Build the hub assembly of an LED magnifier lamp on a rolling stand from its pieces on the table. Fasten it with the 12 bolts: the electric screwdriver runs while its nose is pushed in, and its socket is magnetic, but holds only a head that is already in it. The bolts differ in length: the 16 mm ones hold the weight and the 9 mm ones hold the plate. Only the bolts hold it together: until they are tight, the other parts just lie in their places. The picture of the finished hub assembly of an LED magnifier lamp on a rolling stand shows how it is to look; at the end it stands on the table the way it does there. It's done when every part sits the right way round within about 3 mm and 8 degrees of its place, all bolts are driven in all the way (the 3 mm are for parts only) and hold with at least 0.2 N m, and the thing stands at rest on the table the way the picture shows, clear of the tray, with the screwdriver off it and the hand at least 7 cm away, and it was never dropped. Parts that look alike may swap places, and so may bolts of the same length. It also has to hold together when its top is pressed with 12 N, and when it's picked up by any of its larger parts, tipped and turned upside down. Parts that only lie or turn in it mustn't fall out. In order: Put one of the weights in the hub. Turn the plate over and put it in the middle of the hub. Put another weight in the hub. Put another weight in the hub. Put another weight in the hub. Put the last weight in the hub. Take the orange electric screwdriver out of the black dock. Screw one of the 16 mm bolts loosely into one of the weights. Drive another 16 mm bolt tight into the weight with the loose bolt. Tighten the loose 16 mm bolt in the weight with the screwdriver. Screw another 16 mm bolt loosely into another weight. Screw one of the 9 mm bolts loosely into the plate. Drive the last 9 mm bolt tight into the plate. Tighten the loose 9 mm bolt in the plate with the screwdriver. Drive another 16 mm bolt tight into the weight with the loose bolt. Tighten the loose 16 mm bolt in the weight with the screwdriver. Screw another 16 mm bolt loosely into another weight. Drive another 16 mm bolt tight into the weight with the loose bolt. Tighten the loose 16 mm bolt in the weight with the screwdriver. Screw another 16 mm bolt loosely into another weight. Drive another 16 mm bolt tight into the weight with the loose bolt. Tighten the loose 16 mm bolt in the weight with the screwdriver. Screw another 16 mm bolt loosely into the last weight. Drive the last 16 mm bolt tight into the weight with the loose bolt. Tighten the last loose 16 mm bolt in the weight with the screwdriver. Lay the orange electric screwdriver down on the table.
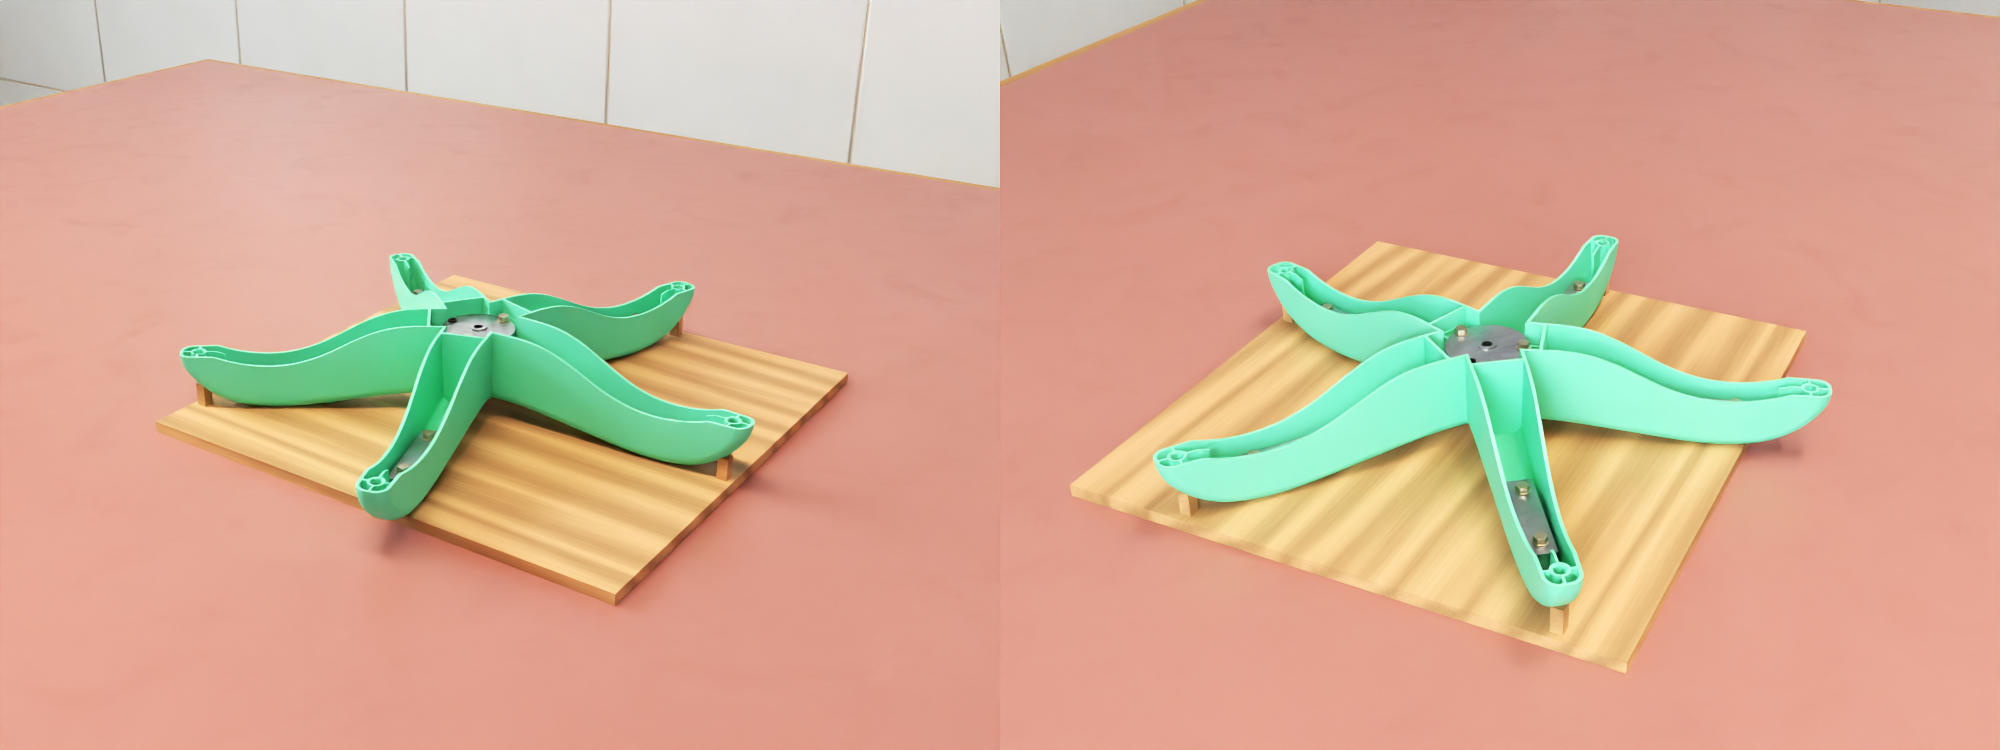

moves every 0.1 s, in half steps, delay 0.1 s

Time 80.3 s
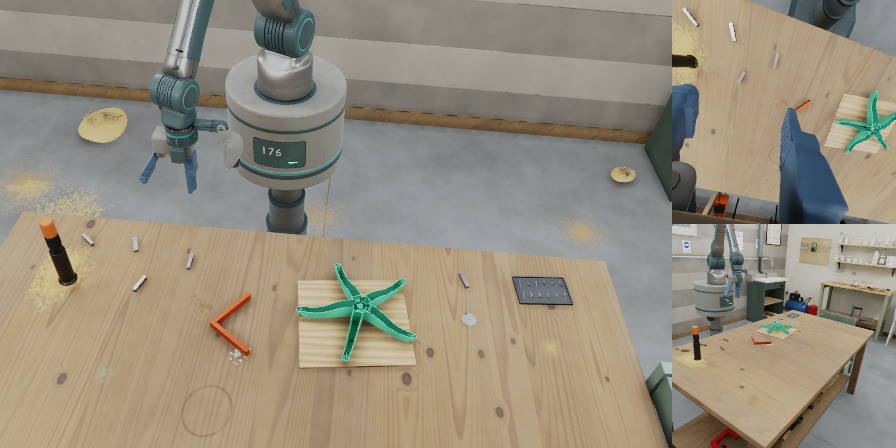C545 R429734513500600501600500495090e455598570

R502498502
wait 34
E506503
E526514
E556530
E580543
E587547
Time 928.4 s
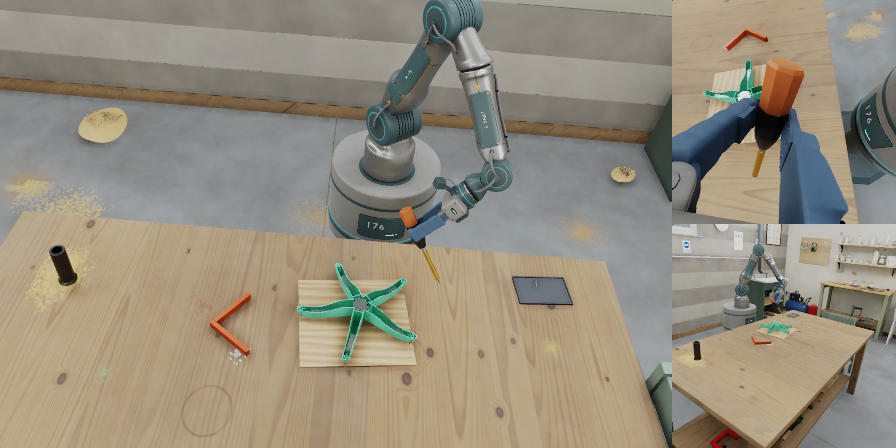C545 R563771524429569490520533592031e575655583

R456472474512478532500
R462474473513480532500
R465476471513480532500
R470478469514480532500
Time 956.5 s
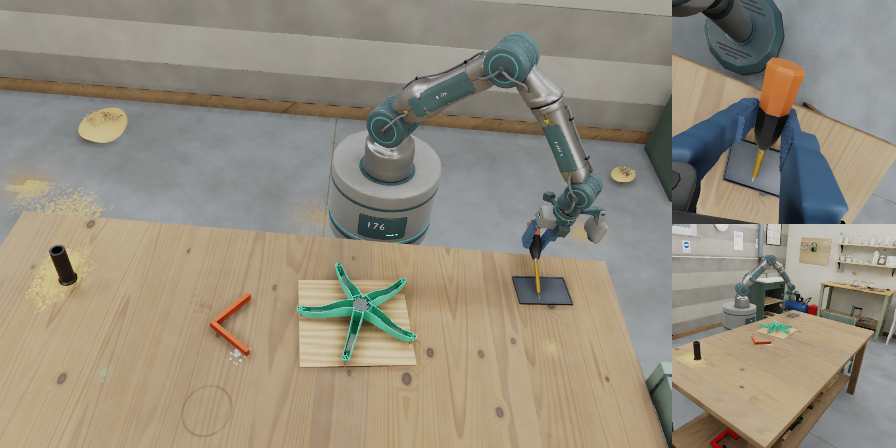C545 R661805550488598517599512504031e613675577

R498496504
R497494512500498500500
R495494520496498500500
R494492526492498499500
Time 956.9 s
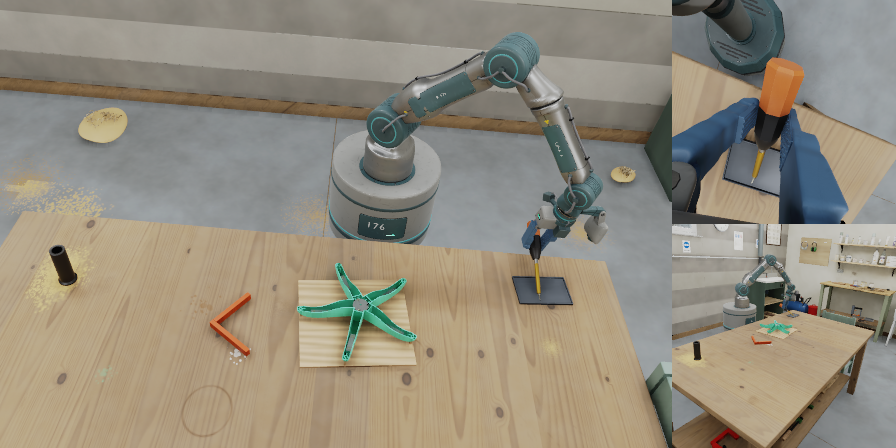C545 R661805550488598517599512505031e613675576

R492492529492498499500
R492494527492496501500
R494498524490496501500
R494502520490498501500
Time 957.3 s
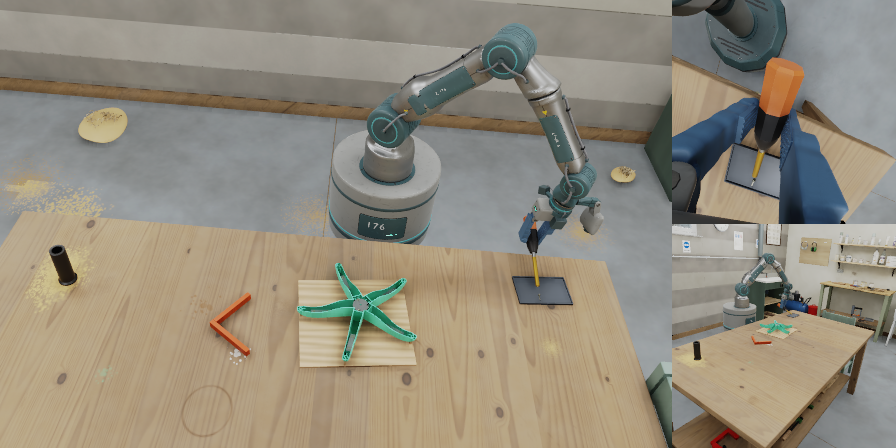C545 R660805556487599511599512506031e612672581

R494504516492498499500
R495502508494498499500
R498498504
hold
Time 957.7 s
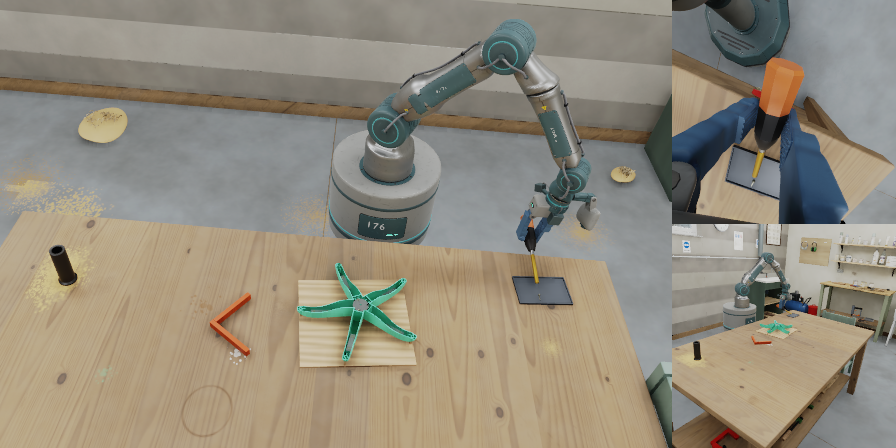C545 R659806558487599506599512507031e612671584

hold
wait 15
R500496496
R502498484
R501502476
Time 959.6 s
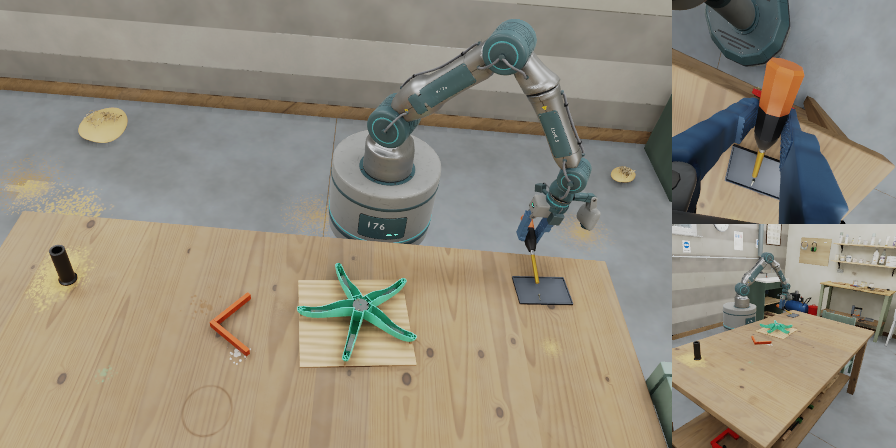C545 R660806557487599506599512507031e612671584

R499506476
R498508480498500500500
R498506486
R499504492
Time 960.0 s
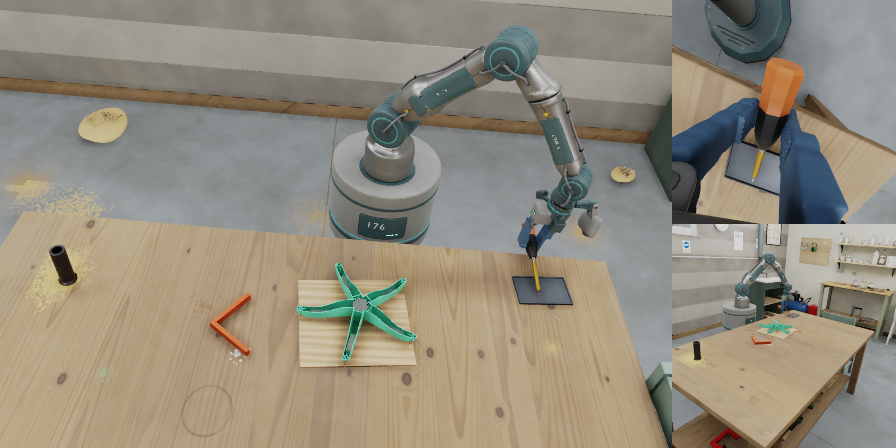C545 R660809552487599505599512507031e613673581

R499502494
R498500496
R498498496
R498498496
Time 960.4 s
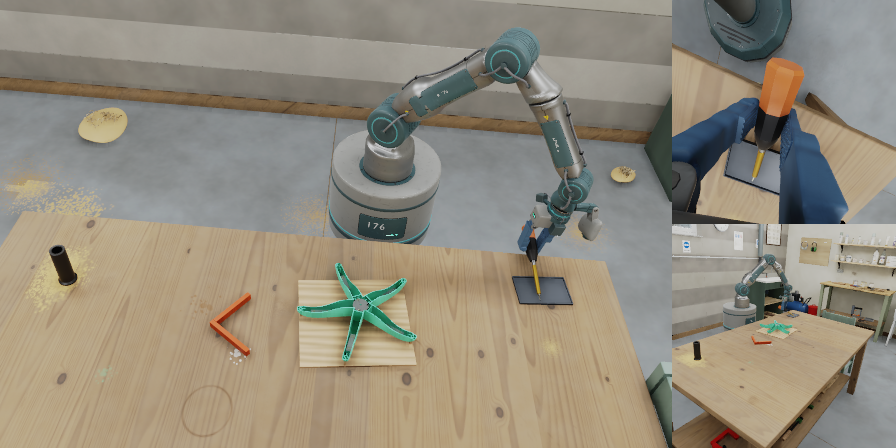C545 R660810551487599505599512507031e614674580

R500498496
R501496494
R499496492
R497496492
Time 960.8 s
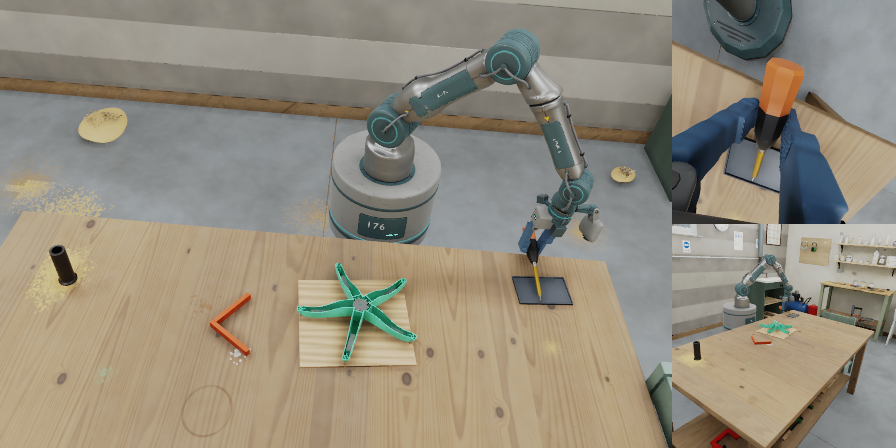C545 R660810549487599505599512507031e614674580

R499496494
hold
R498496498
R498496498
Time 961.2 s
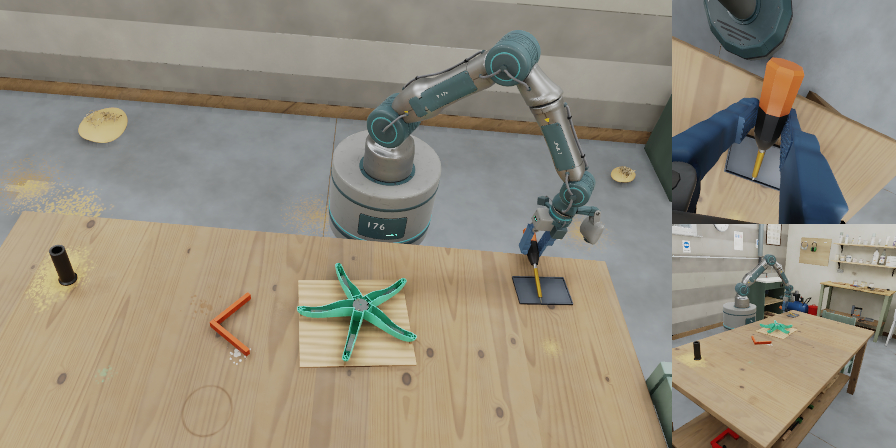C545 R660810548487599505599512507031e614675579

hold
R500496502
R500496504
R499492506
R497486508
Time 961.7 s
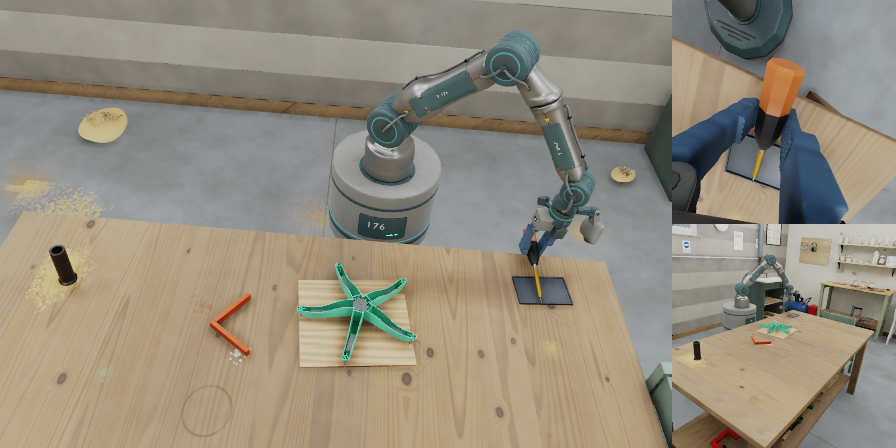C545 R660810547487599505599512507031e614675578

R497480510
R497476508
R497478506
hold
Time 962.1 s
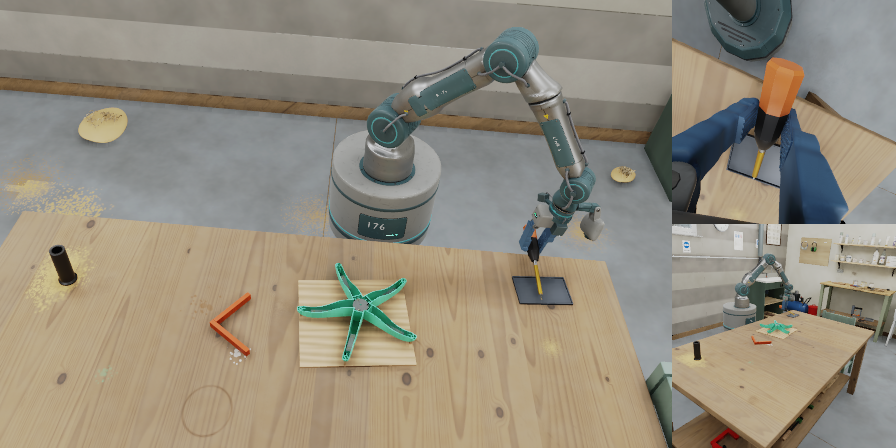C545 R660807549488599505599512507031e612673580

R498492502
hold
hold
hold
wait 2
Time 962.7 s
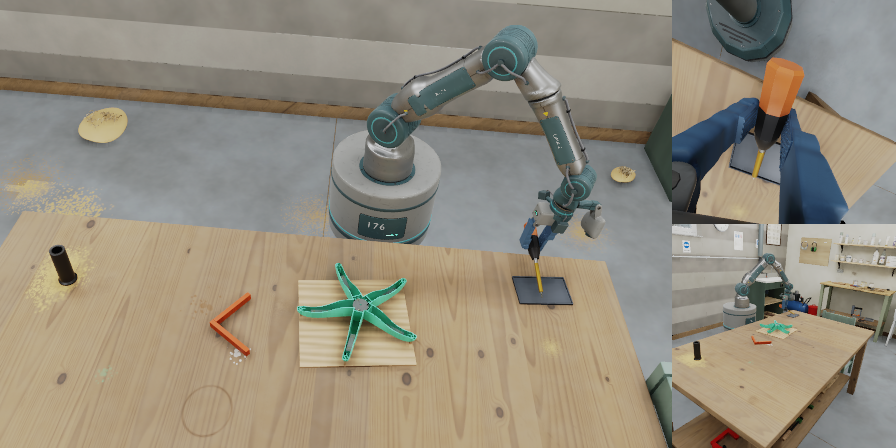C545 R660805549487599505599512507031e612672580

hold
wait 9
R488486501500496502500
R474472501499490506500
R450464500501484510500
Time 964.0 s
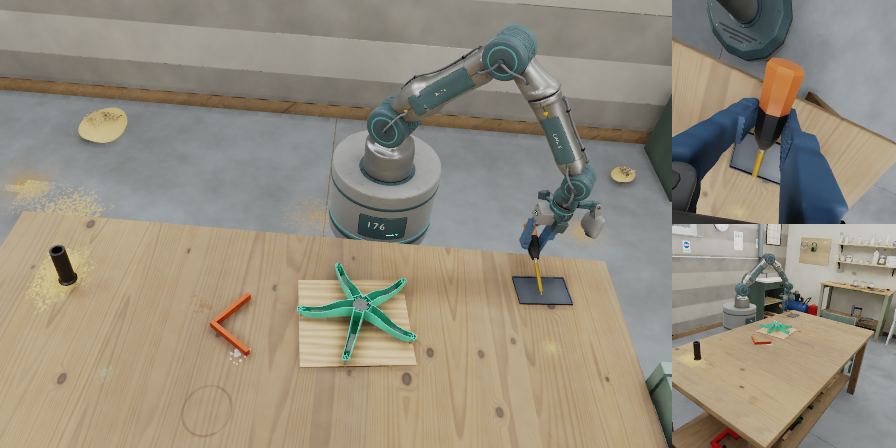C545 R659805549487599505599513508031e611672580

R429466500500476514500
R413470500501472518500
R405470500503468521500
R401472494504468522500
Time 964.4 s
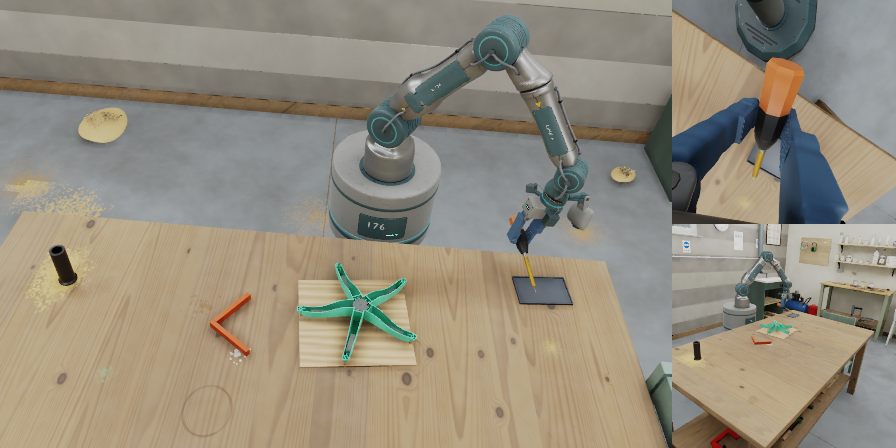C545 R649800548480598503596519521031e605667583

R401472490504468523500
R400472487504468524500
R401470485504468525500
R402466483506468525500
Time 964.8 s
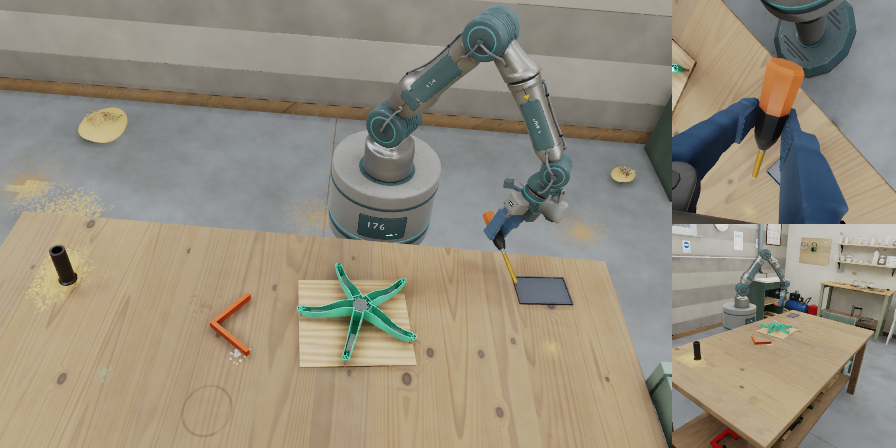C545 R626794546463593499583533545031e598663584

R406464479507470525500
R410464478508470525500
R410462477508472527500
R411462478510472527500
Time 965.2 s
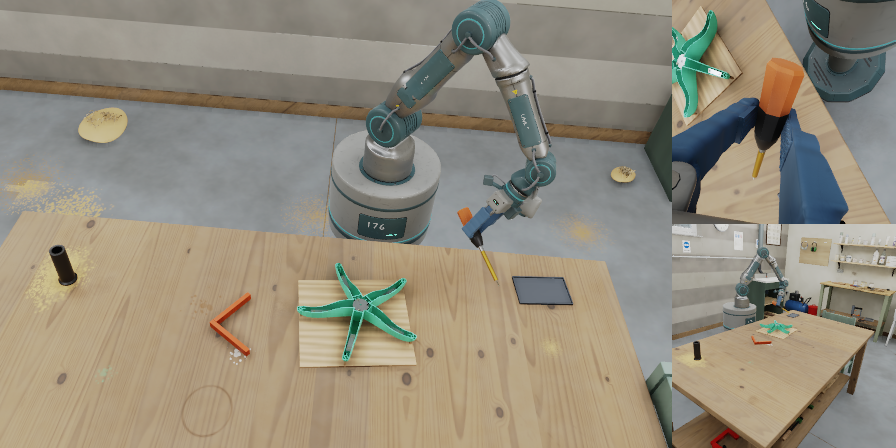C545 R607787542449586494564542564031e592659585

R414460475511472528500
R419460473510472528500
R422460475511474529500
R426462474511474528500
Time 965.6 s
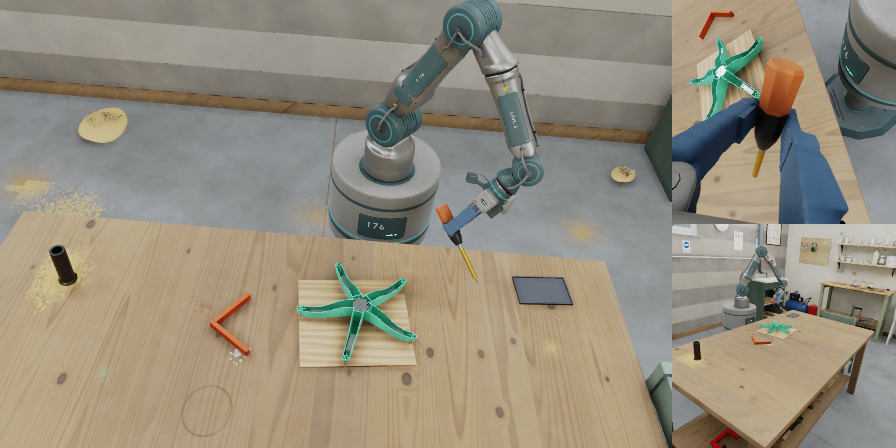C545 R592781537438578490545546577031e587657585

R428462473513474530500
R433464472513476529500
R437466474515478528500
R443468472517478530500
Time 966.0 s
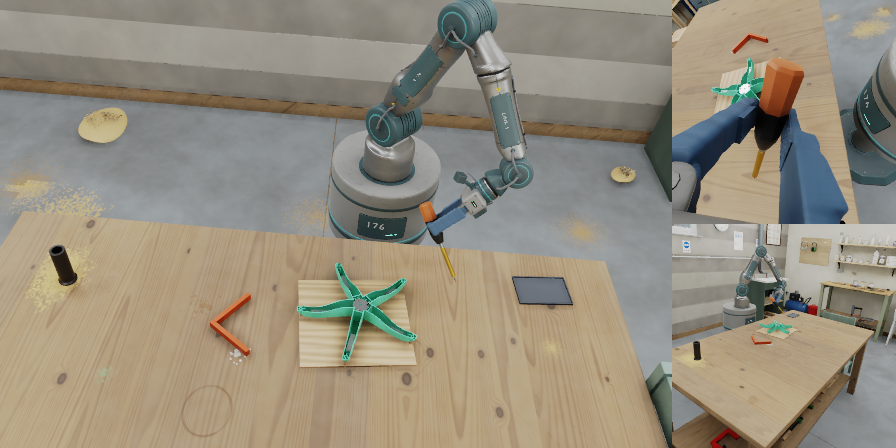C545 R575773531425564483518544588031e584657584

R445468471517480530500
R451472471518480530500
R452474469519482530500
R456478469519482531500
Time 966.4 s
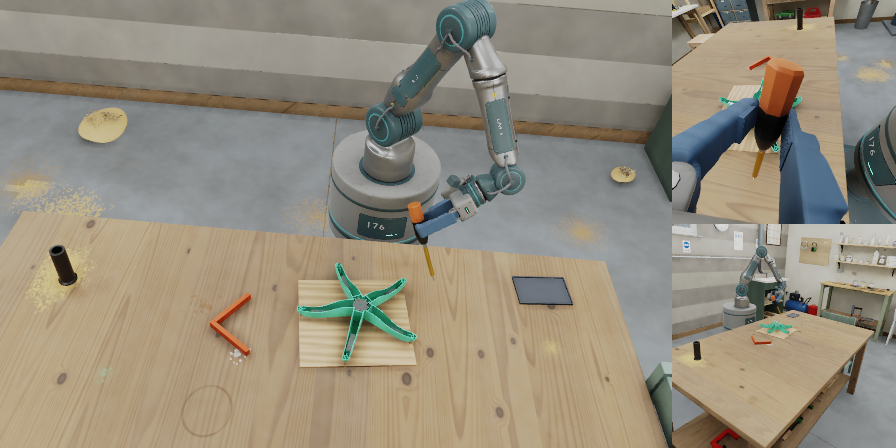C545 R564767525416550479497533594031e583658581

R460480468519482529500
R466486470519484528500
R471494471519486527500
R476502472518488524500
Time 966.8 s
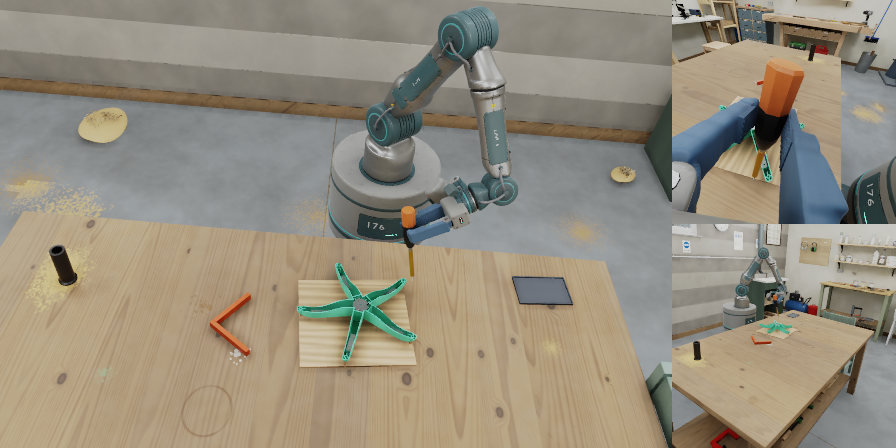C545 R556764518410536475480517596031e584660575

R480508476516490521500
R486518484512492514500
R492524492506496510500
R494518498
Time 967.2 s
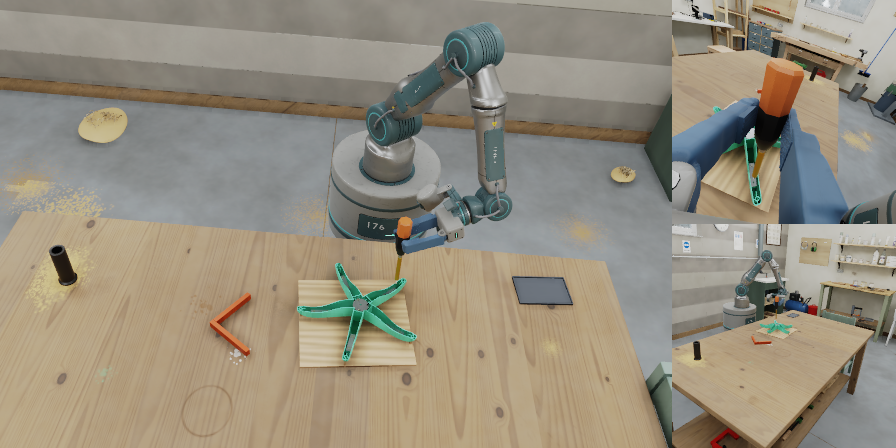C545 R552766513407526473472503596031e588666567

R498506501500498500500
hold
R499496504
hold
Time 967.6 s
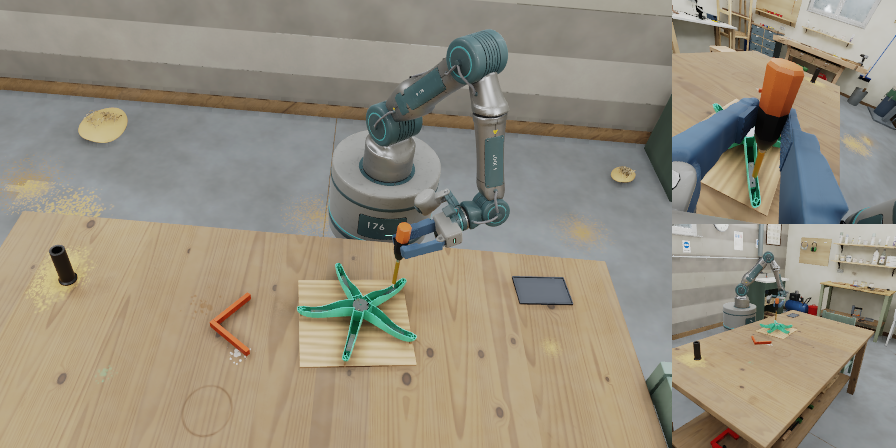C545 R552769512407524471470500595031e589668565

hold
hold
hold
hold
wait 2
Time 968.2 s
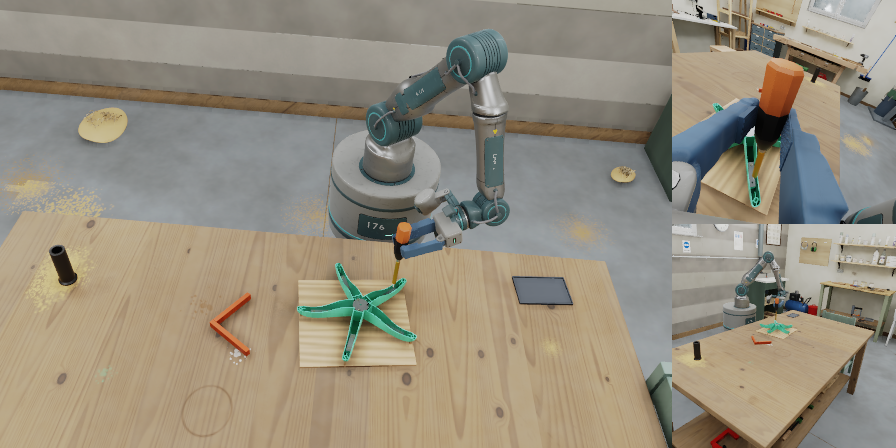C545 R552769512407524471470500595031e589668565

hold
hold
hold
hold
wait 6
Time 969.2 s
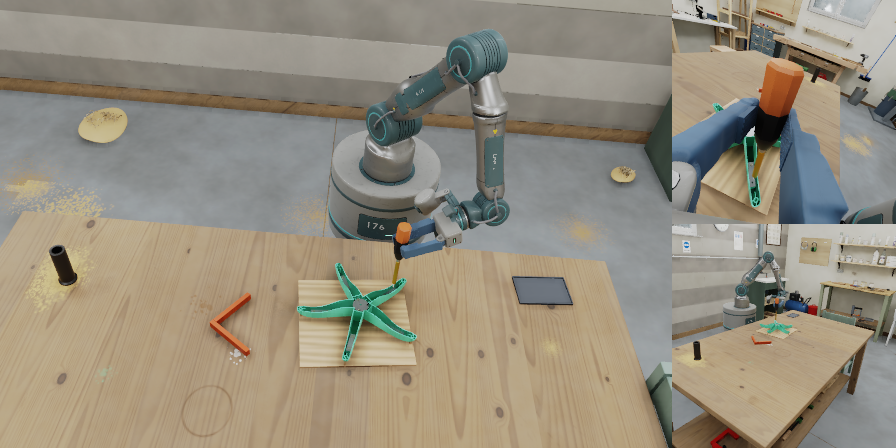C545 R552769512407524471470500595031e589668565

hold
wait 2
R499498502
R502502501
R502506501
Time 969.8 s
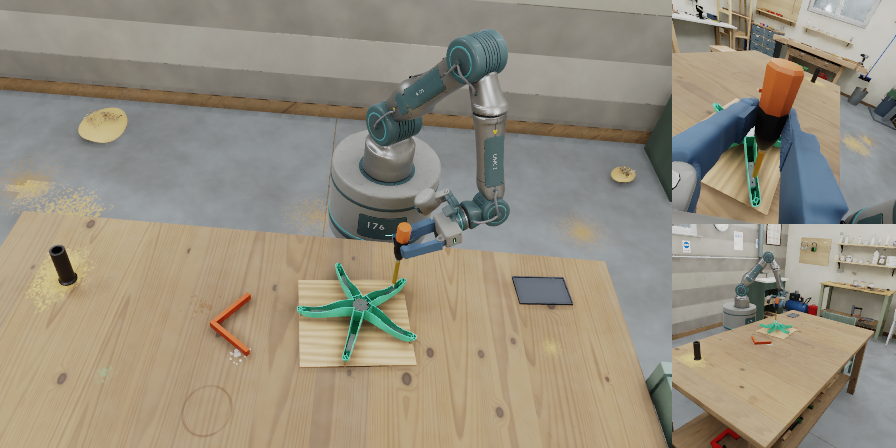C545 R552769512407524471470500595031e589668565

R501506502
R499504502
R499504504
R499504504
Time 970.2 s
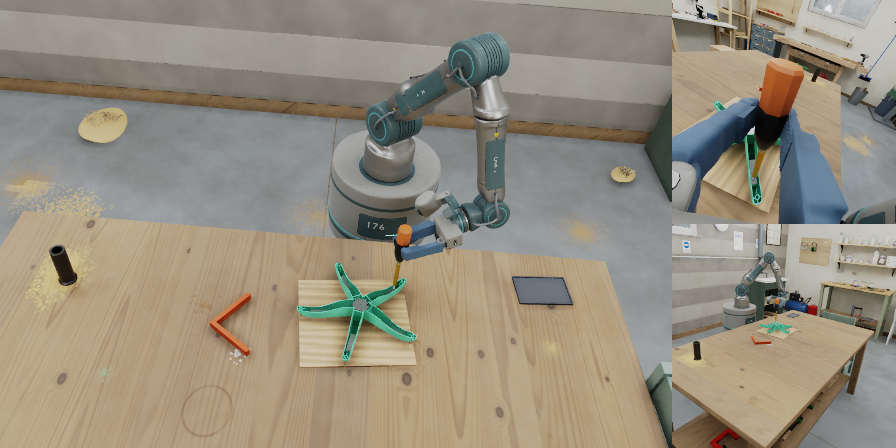C545 R552771512407524471470500595031e590669564

R501502504
R499500502
R497500501
R497502501
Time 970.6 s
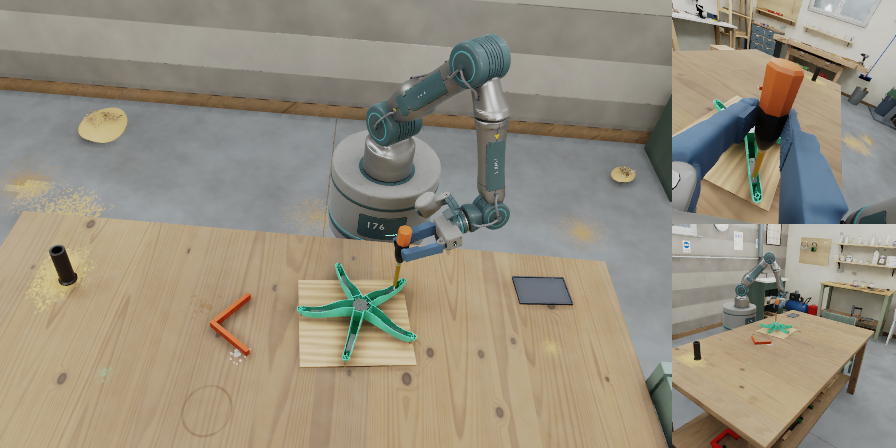C545 R553772512407524471470500595031e591670563

hold
hold
R499498502
hold
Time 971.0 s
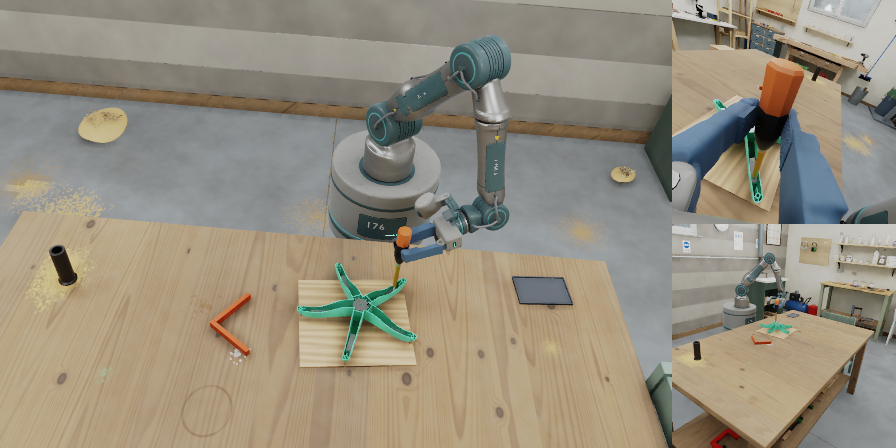C545 R553773512407524471470500595031e591670562

R499500502
hold
R499500502
R497500503
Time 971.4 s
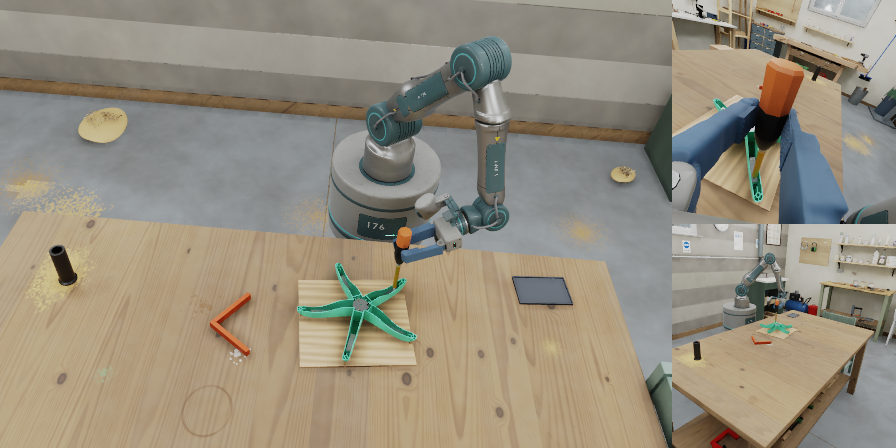C545 R553773512407524471470500595031e591670562

hold
R496498505
R497498503
R499500502
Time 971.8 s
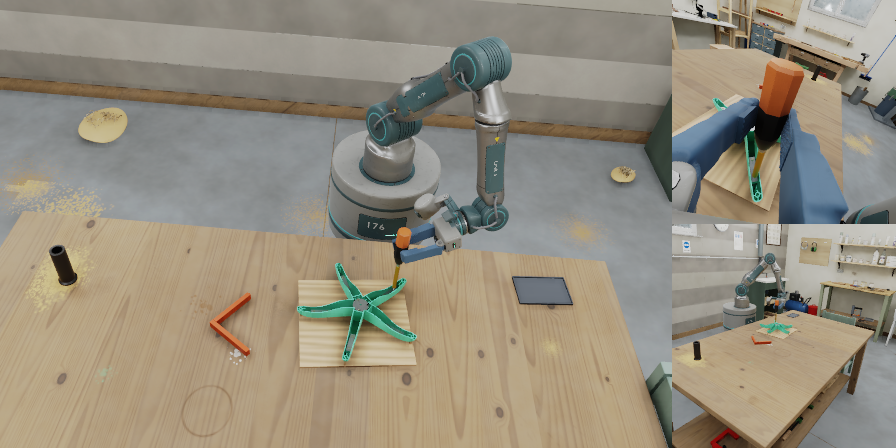C545 R552774513407524471470500595031e592671562

R499502502
R499502502
R498502501
hold
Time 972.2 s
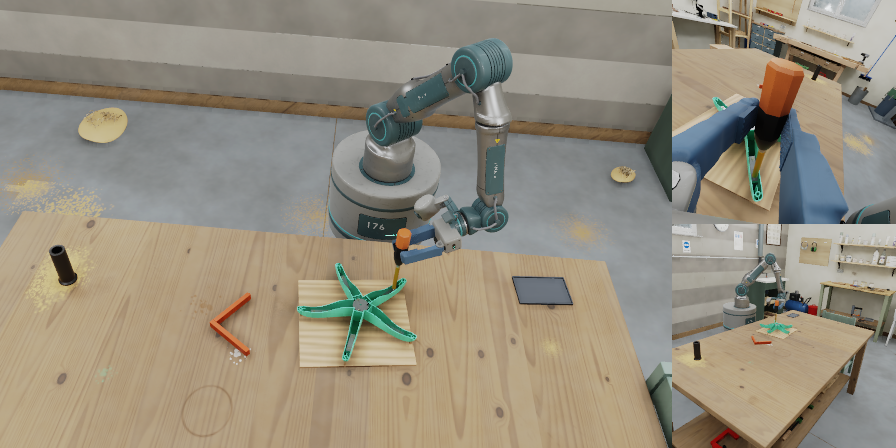C545 R552775513407524471470500595031e592671561

R498500501
hold
hold
R499496502
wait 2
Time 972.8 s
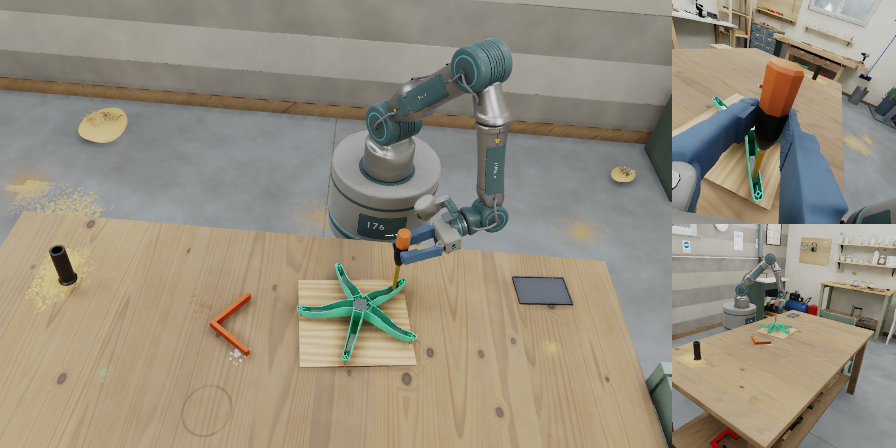C545 R552775512407524471470500595031e592671561

R497498503
hold
hold
hold
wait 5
